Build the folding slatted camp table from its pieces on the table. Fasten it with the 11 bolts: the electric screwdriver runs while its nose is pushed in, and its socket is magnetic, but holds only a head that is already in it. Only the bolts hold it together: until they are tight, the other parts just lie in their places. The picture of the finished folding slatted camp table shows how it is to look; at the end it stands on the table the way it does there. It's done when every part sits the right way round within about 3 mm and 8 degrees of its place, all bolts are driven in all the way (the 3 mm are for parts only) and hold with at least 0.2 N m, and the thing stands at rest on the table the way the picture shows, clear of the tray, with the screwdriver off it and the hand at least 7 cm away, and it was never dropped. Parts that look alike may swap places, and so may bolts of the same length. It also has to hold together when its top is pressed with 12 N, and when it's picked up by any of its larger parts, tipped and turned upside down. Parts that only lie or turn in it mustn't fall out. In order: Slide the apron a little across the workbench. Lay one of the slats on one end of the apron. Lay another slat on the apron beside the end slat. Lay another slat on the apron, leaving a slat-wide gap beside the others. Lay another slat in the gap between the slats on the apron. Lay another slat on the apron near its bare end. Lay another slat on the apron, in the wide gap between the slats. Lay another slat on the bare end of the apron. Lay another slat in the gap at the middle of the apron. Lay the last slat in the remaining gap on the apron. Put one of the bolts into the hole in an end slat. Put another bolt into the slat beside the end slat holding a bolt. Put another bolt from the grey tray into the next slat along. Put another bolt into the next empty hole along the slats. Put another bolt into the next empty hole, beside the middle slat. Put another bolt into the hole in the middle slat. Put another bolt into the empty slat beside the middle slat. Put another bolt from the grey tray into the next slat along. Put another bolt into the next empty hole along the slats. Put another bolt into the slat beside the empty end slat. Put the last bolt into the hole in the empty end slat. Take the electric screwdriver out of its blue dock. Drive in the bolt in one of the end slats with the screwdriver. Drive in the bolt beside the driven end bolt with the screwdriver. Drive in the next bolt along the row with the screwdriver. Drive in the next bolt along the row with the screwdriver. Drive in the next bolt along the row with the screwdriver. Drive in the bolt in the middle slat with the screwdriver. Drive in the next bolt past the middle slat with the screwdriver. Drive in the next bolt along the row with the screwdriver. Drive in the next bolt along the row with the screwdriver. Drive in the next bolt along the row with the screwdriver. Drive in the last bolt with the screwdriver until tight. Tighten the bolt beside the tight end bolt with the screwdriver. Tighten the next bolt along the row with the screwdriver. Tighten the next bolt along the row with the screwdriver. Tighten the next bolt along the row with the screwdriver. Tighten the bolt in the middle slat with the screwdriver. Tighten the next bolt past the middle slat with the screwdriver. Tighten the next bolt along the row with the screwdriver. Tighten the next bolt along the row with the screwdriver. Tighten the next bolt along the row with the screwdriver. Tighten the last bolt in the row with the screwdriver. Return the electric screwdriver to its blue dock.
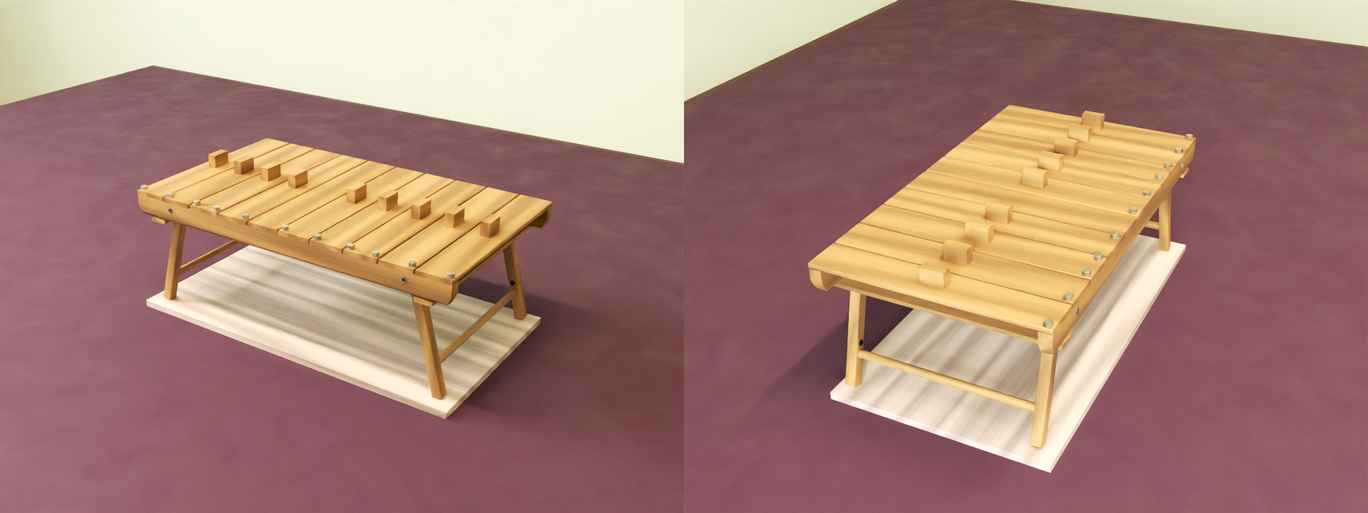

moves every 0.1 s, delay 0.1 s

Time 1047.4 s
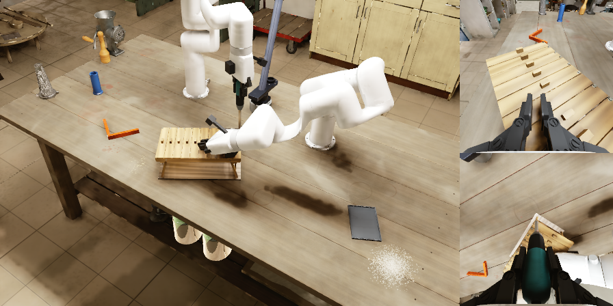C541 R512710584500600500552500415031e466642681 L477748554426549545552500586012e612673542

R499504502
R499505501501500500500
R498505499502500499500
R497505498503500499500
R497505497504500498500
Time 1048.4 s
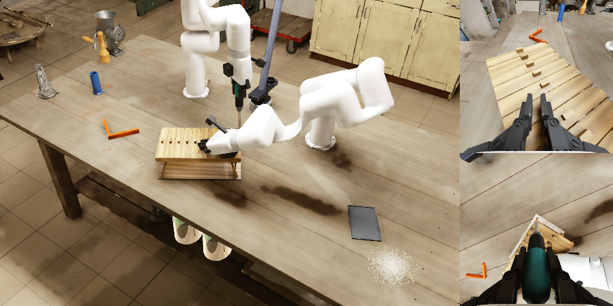C541 R511711583503600502553500415031e466642680 L477748554426549545552500586012e612673542

R499508503
hold
R499509502
R499509502
hold
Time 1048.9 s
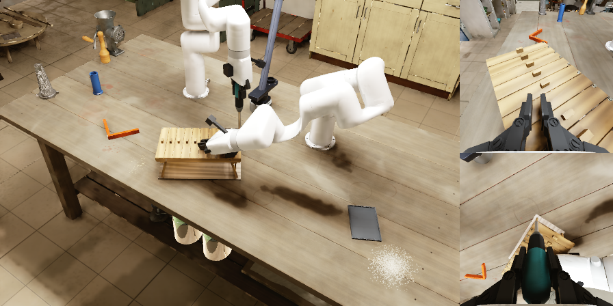C541 R511712583503600502553500415031e466642680 L477748554426549545552500586012e612673542

hold
hold
hold
hold
hold
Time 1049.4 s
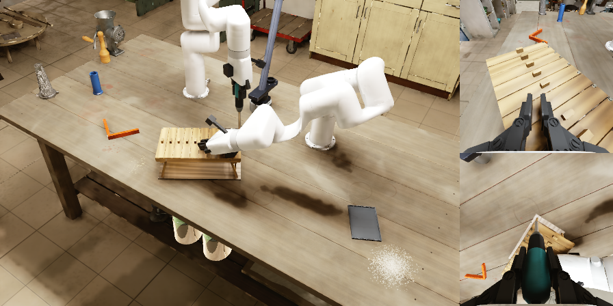C541 R511712583503600502553500415031e466642680 L477748554426549545552500586012e612673542

hold
hold
hold
hold
hold
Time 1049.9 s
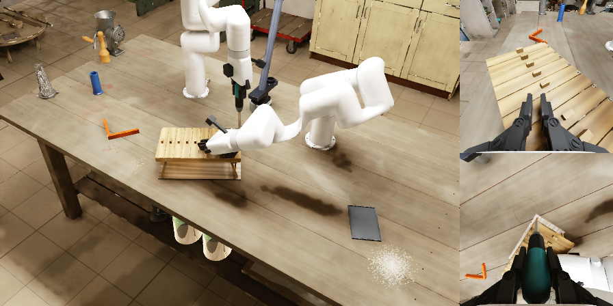C541 R511712583503600502553500415031e466642680 L477748554426549545552500586012e612673542

hold
hold
hold
hold
hold
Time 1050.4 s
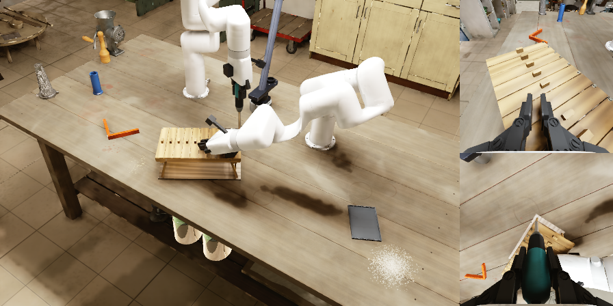C541 R511712583503600502553500415031e466642680 L477748554426549545552500586012e612673542

hold
hold
hold
hold
hold
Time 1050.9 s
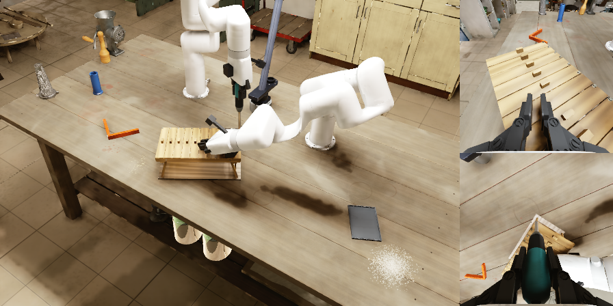C541 R511712583503600502553500415031e466642680 L477748554426549545552500586012e612673542

hold
hold
hold
hold
hold
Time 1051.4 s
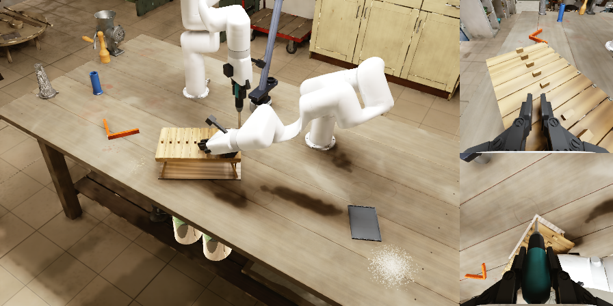C541 R511712583503600502553500415031e466642680 L477748554426549545552500586012e612673542

hold
hold
R499507503
R500505503500500501500
R502501503499500502500
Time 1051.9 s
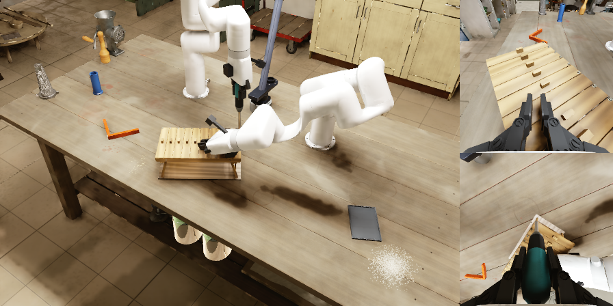C541 R511712583503600501552500415031e466642681 L477748554426549545552500586012e612673542

R503498503499500502500
R502497502
R501497501
R501494500
R501490500
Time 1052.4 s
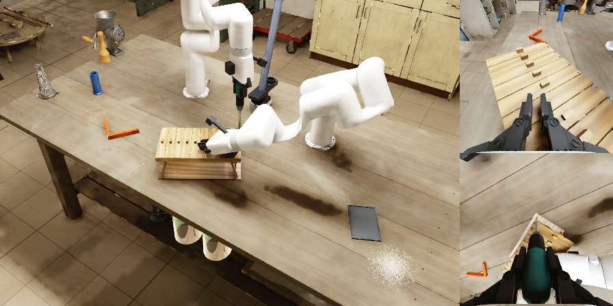C541 R512711584500600499552499415031e466642682 L477748554426549545552500586012e612673542

R498489500500500500500
R493495500
R485498500
R476498500
R466497501
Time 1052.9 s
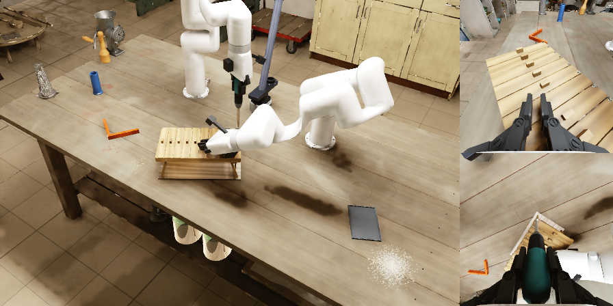C541 R508708584500600499553499415031e466641684 L477748554426549545552500586012e612673542

R457499501
R451499501
R444498501
R440498502
R437499501
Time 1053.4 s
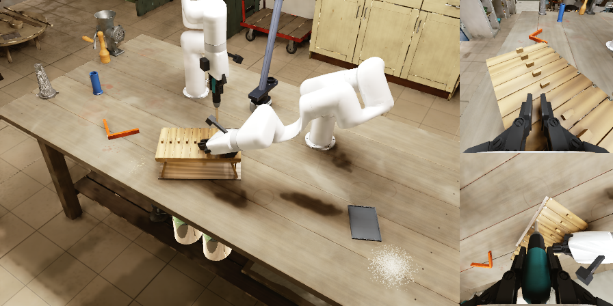C541 R484707585501600499552499415031e464641691 L477748554426549545552500586012e612673542

R437500500501500501500
R436500500
R444500500
R447500500
R454501500
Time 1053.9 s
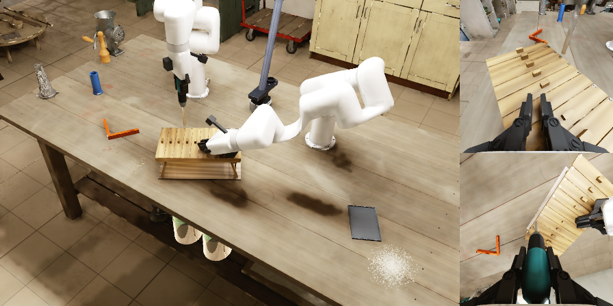C541 R452708585500600500552500415031e462641691 L477748554426549545552500586012e612673542

R462500500
R472500500
R480500500
R490502500
R496504500
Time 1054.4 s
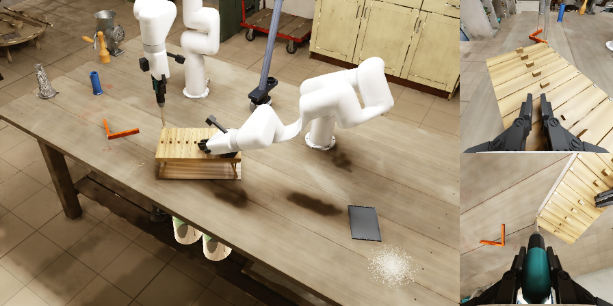C541 R437708585500600500553500415031e460641689 L477748554426549545552500586012e612673542

R499505500
R500504500
R500502500
R501502500
R501503500
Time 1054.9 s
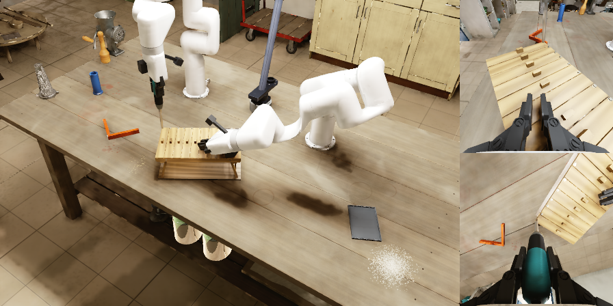C541 R436710585500600500552500415031e460641689 L477748554426549545552500586012e612673542

R501504501
R501505501
R502505500500500501500
R503505499501500501500
R504505499501500502500
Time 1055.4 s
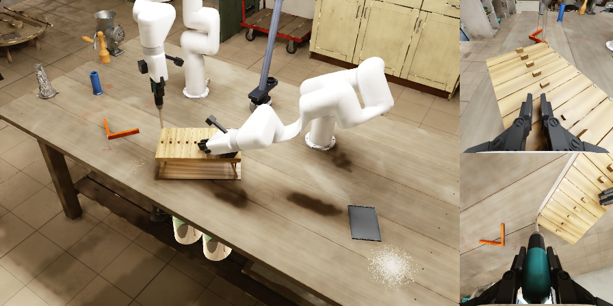C541 R437711585499600500552501415031e460641689 L477748554426549545552500586012e612673542

R503506500
hold
R501506501
R501506501
R501508501
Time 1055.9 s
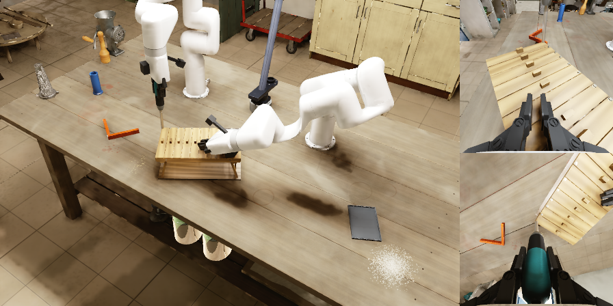C541 R437711585497600500552502415031e460641689 L477748554426549545552500586012e612673542

R501507502
R501508502
R501508502
R501509501
hold
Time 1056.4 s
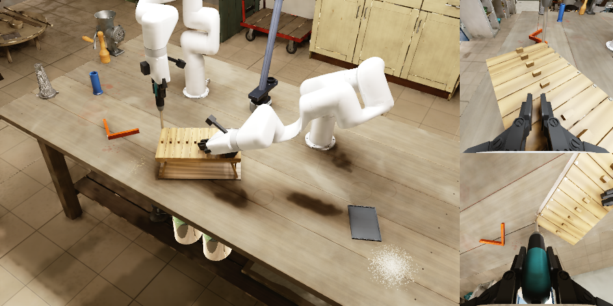C541 R437712585497600500552502415031e460641689 L477748554426549545552500586012e612673542

hold
hold
hold
hold
hold
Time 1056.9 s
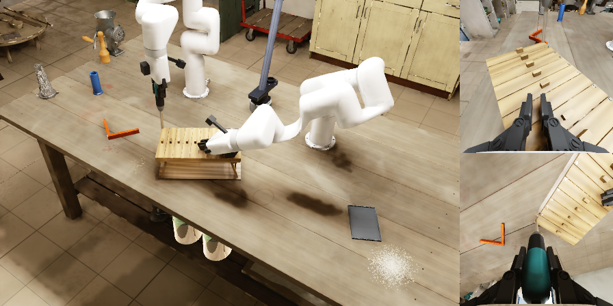C541 R437712585497600500552502415031e460641689 L477748554426549545552500586012e612673542

hold
hold
hold
hold
hold
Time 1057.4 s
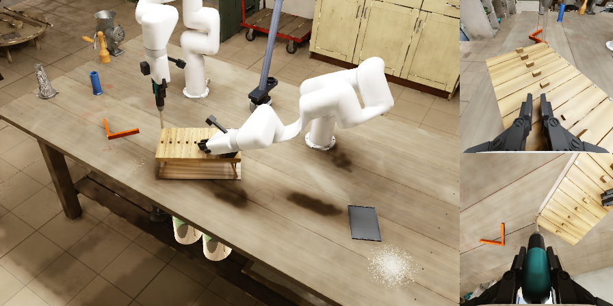C541 R437712585497600500552502415031e460641689 L477748554426549545552500586012e612673542

hold
hold
hold
hold
hold
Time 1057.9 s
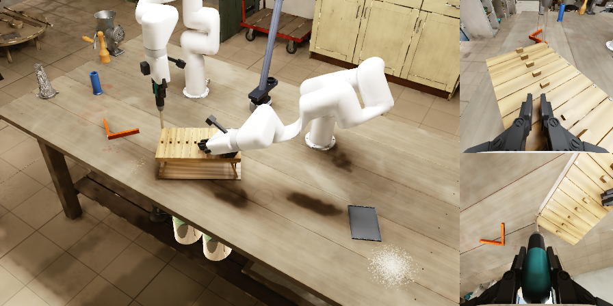C541 R437712585497600500552502415031e460641689 L477748554426549545552500586012e612673542

hold
hold
hold
hold
hold
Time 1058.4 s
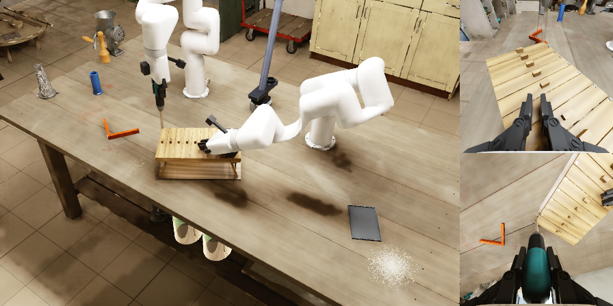C541 R437712585497600500552502415031e460641689 L477748554426549545552500586012e612673542

hold
hold
hold
hold
hold
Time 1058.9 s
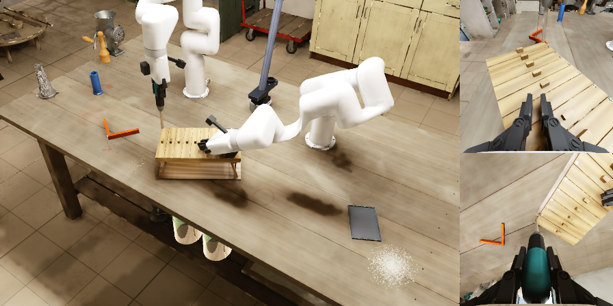C541 R437712585497600500552502415031e460641689 L477748554426549545552500586012e612673542

hold
hold
hold
hold
hold
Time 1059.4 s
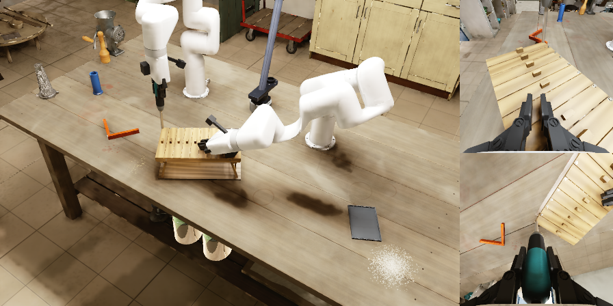C541 R437712585497600500552502415031e460641689 L477748554426549545552500586012e612673542

hold
hold
hold
hold
hold
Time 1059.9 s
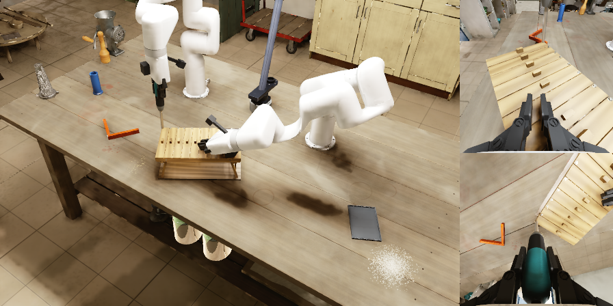C541 R437712585497600500552502415031e460641689 L477748554426549545552500586012e612673542

hold
hold
hold
hold
hold
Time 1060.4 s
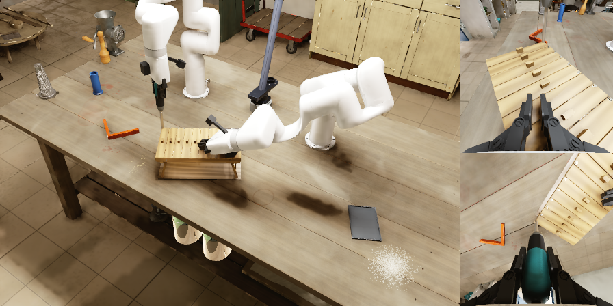C541 R437712585497600500552502415031e460641689 L477748554426549545552500586012e612673542

hold
hold
hold
hold
hold
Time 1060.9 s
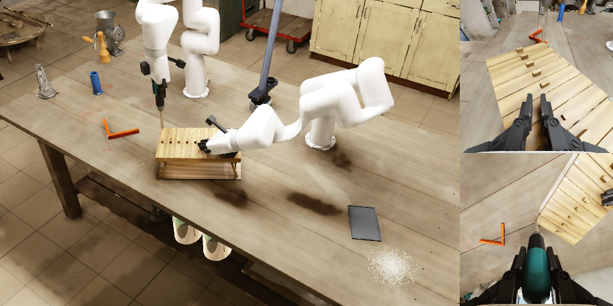C541 R437712585497600500552502415031e460641689 L477748554426549545552500586012e612673542

hold
hold
hold
hold
hold
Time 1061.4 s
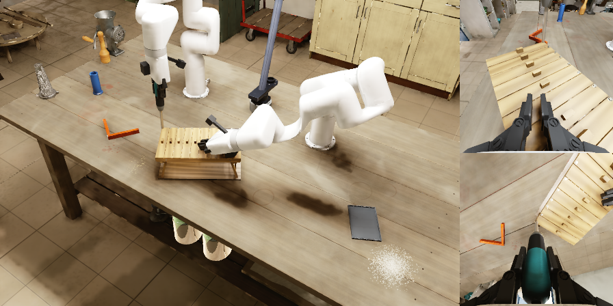C541 R437712585497600500552502415031e460641689 L477748554426549545552500586012e612673542

hold
hold
hold
hold
hold
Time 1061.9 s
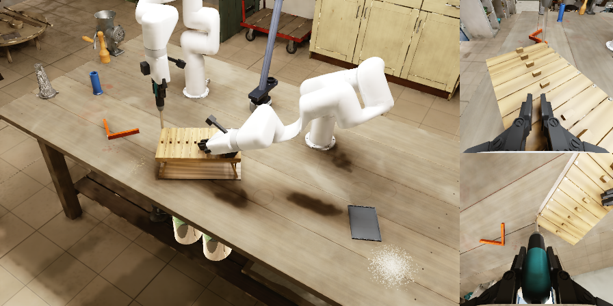C541 R437712585497600500552502415031e460641689 L477748554426549545552500586012e612673542

hold
hold
hold
hold
hold
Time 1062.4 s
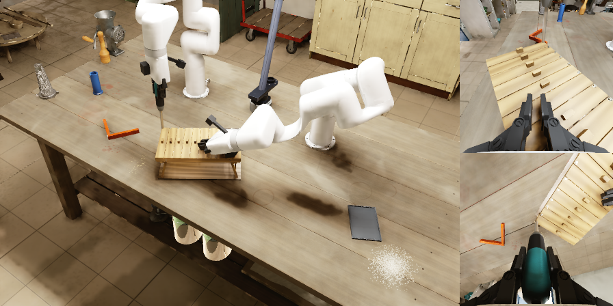C541 R437712585497600500552502415031e460641689 L477748554426549545552500586012e612673542

hold
hold
hold
hold
hold
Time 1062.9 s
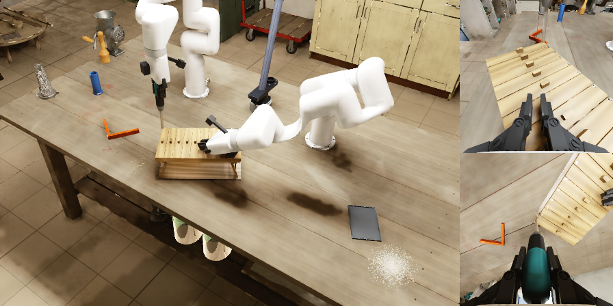C541 R437712585497600500552502415031e460641689 L477748554426549545552500586012e612673542

hold
hold
hold
hold
hold
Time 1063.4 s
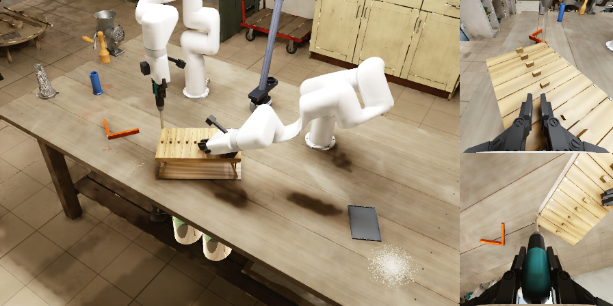C541 R437712585497600500552502415031e460641689 L477748554426549545552500586012e612673542

hold
hold
hold
hold
hold
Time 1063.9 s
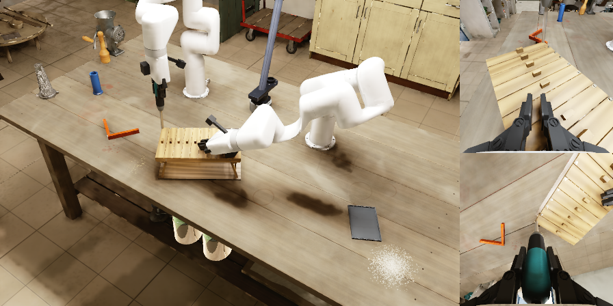C541 R437712585497600500552502415031e460641689 L477748554426549545552500586012e612673542

hold
hold
hold
hold
hold
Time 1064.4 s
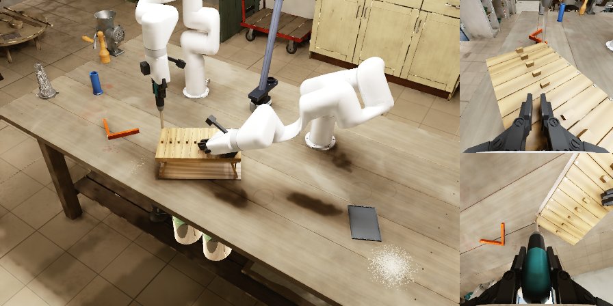C541 R437712585497600500552502415031e460641689 L477748554426549545552500586012e612673542

hold
hold
hold
hold
hold
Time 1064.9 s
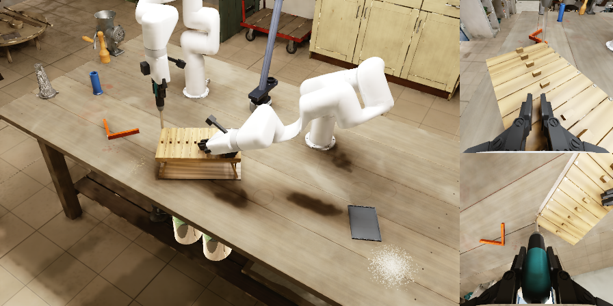C541 R437712585497600500552502415031e460641689 L477748554426549545552500586012e612673542

hold
hold
hold
hold
hold
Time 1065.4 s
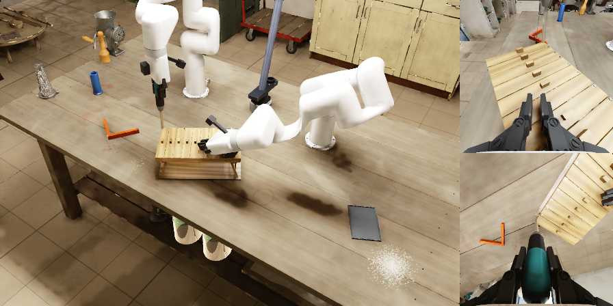C541 R437712585497600500552502415031e460641689 L477748554426549545552500586012e612673542

hold
hold
hold
hold
hold
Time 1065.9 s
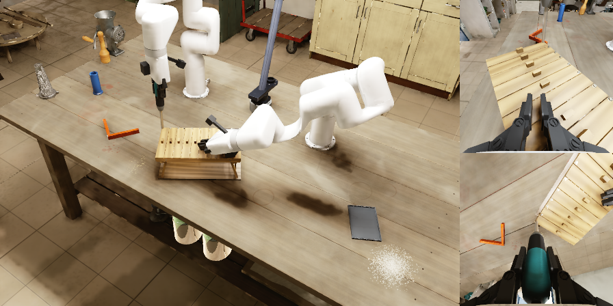C541 R437712585497600500552502415031e460641689 L477748554426549545552500586012e612673542

hold
hold
hold
hold
hold
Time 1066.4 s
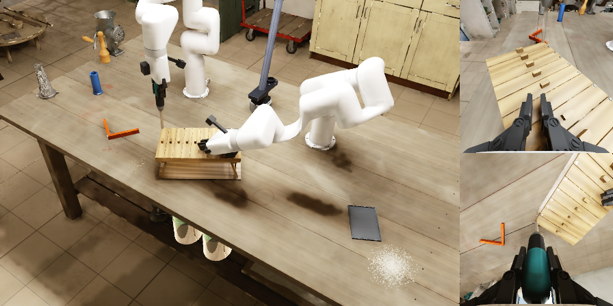C541 R437712585497600500552502415031e460641689 L477748554426549545552500586012e612673542

hold
hold
hold
hold
hold
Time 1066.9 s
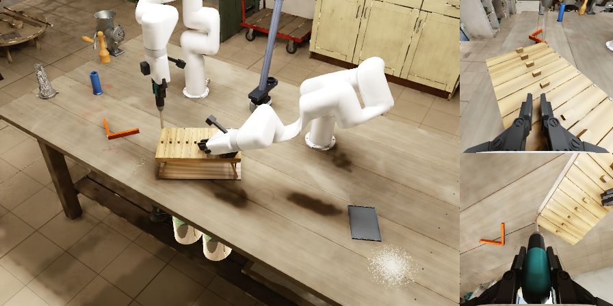C541 R437712585497600500552502415031e460641689 L477748554426549545552500586012e612673542

hold
hold
hold
hold
hold
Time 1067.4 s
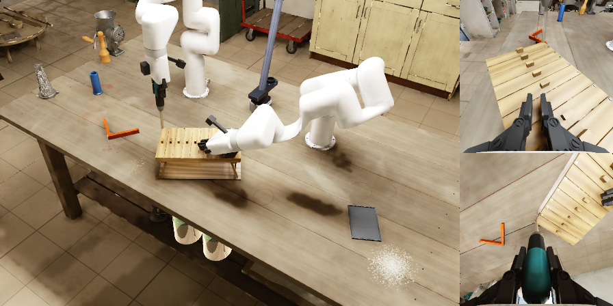C541 R437712585497600500552502415031e460641689 L477748554426549545552500586012e612673542

hold
hold
hold
hold
hold
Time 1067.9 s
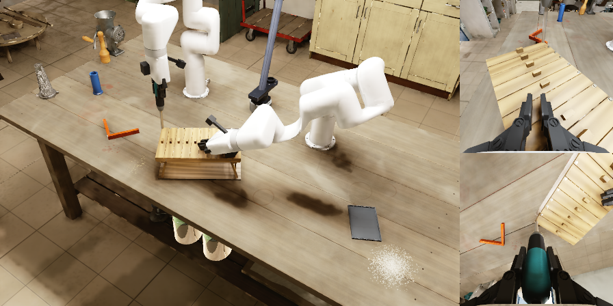C541 R437712585497600500552502415031e460641689 L477748554426549545552500586012e612673542

hold
hold
hold
hold
hold
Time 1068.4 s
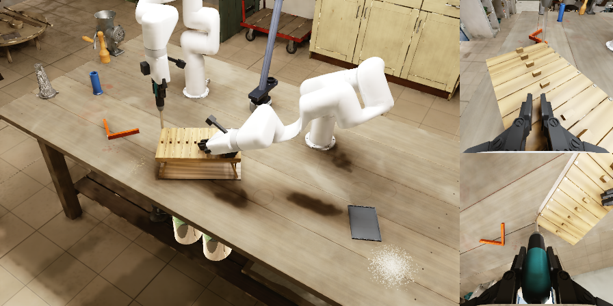C541 R437712585497600500552502415031e460641689 L477748554426549545552500586012e612673542

hold
hold
hold
hold
hold
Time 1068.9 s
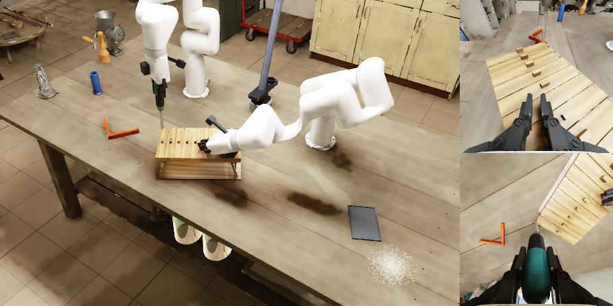C541 R437712585497600500552502415031e460641689 L477748554426549545552500586012e612673542

hold
hold
hold
hold
hold
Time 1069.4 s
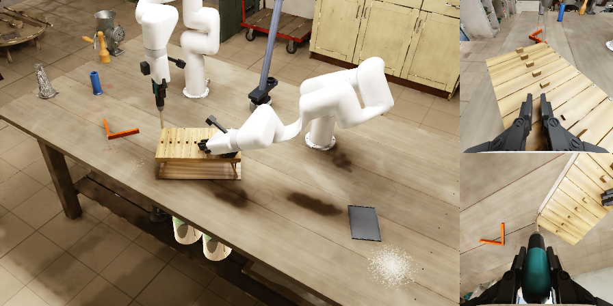C541 R437712585497600500552502415031e460641689 L477748554426549545552500586012e612673542

hold
hold
hold
hold
hold
